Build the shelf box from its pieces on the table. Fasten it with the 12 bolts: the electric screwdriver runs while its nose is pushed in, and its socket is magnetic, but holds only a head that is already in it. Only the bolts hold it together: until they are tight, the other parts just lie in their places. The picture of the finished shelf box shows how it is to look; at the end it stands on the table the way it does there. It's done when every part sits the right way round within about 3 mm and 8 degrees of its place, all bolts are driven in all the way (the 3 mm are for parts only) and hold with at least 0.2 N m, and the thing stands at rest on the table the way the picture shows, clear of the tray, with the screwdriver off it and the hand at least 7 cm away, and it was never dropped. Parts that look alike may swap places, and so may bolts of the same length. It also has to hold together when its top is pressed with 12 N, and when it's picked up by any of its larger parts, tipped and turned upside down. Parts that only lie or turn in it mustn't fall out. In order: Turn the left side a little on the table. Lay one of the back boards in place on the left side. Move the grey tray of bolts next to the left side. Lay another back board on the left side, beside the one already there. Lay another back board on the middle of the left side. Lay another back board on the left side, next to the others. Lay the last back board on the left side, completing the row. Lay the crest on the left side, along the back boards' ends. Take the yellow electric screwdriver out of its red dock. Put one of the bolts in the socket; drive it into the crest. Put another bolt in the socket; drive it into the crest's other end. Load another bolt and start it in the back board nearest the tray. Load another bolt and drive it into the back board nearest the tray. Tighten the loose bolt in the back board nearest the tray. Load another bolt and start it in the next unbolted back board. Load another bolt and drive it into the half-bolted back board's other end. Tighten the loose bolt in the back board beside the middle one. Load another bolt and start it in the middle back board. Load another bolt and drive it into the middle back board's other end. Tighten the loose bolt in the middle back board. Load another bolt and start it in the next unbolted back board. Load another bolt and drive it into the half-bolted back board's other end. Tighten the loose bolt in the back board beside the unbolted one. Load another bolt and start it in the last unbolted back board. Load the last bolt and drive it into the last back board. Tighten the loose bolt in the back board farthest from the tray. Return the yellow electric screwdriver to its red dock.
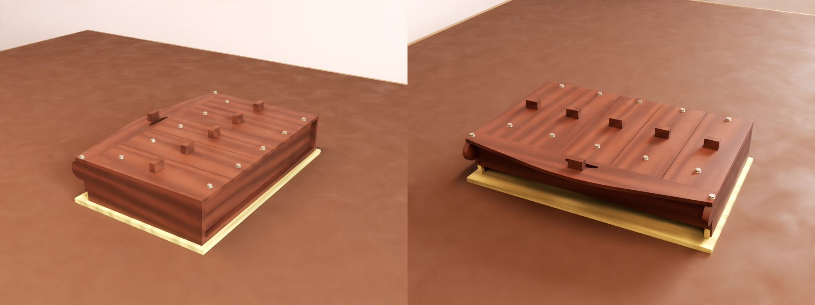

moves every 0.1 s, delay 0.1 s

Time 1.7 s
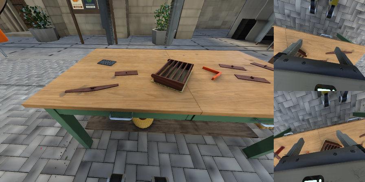C540 R565510295501600500400501506110e602477237 L499513305500600500400500505110e436491296 E503540

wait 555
L498500500500499500500
L491501500500496500500e489495495
L485502500500492500500e481491490
L483502500500487500500e478489488
L482503500500484500500e478489487
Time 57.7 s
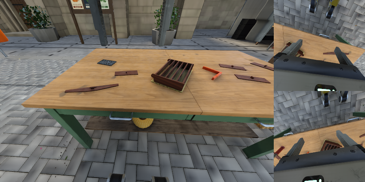C540 R565510295500600500400500506110e602477237 L495514305500600500400500496110e432489294 E503540

L481503500500483500500e478490485
L480503501500483500500e479490484
L480502501500482500500e480490483
L479502500500482500500e480492484
L479503499500482500500
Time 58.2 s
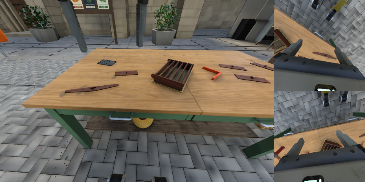C540 R565510295500600500400500506110e602477237 L484515305500600500407500464110e420484286 E503540

L480503500500482500500
L480503501500483500500
L480503501500483500500
L479503500500482500500e484501489
L480502500500482500500
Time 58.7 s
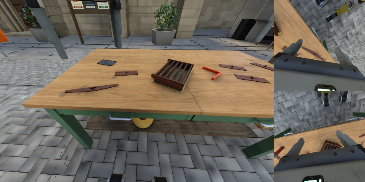C540 R565510295500600500400500506110e602477237 L473517305500600500424500435110e410484281 E503540

L480502501500482500500
L479502501500482500500
L479502500500483501500
L479503500499483501500
L480504500499482500500e486503488
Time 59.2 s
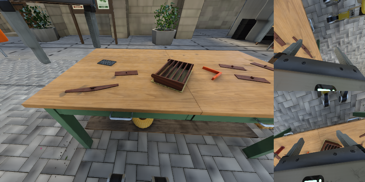C540 R565510295500600500400500506110e602477237 L462518305500600500450500414110e401486276 E503540

L479503500500482500500
L479502500501483500500
L479502500500483500500
L479503500500482500500
L480503501500482500500
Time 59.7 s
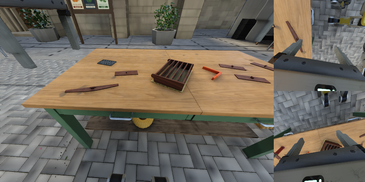C540 R565510295500600500400500506110e602477237 L450520305500600500481500402110e394488270 E503540

L480502501500482500500
L480502500500482501500
L479502500500483501500e490505489
L479503501500483500500
L479503502500482500500
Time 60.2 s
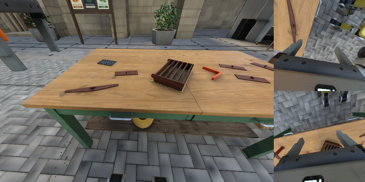C540 R565510295500600500400500506110e602477237 L439521306500600500515500401110e387492264 E503540

L480503501500483500500
L481502500500484500500
L483502500500486500500
L485502500500491500500
L488502500500495501500
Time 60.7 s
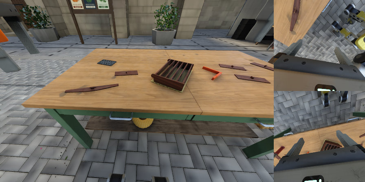C540 R565510295500600500400500506110e602477237 L429523306500600500543500410110e382497260 E503540

L494501500
hold
hold
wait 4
R501500500
R503499499501502500500
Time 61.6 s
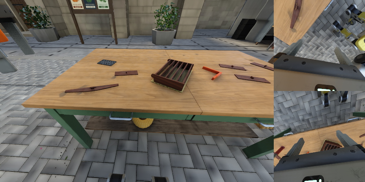C540 R565510295501600500400501506110e602477237 L427523306500600500546500411110e381498259 E503540

R505498499502503500500
R507497499503504501500
R508497498503505501500
R510497497504506501500e504503487
R512496497505508501500
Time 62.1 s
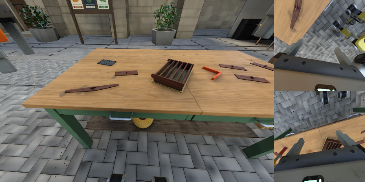C540 R568508294500600505401499513110e604478234 L427523306500600500546500411110e381498259 E503540

R514495496506509502500
R516495496506509502500e508507483
R517496495506510503500
R517496495507511504500e509511481
R519496495508512504500
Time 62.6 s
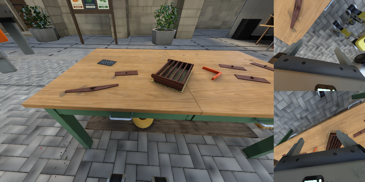C540 R577506291497599516405492530110e608482226 L427523306500600500546500411110e381498259 E503540

R519496494508512505500e510515481
R519498494508512505500
R518499494508512506500e511519482
R518500495508512507500
R516500496508512508500e511523485
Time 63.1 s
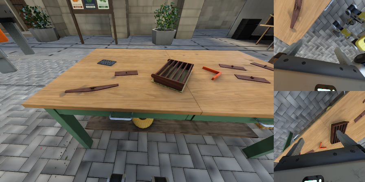C540 R587505288492594533416476548110e614491215 L427523306500600500546500411110e381498259 E503540

R515502497508511508500
R513502498509511509500e511526490
R511503501509510510500
R509503502508509510500e510528497
R505503504508508510500
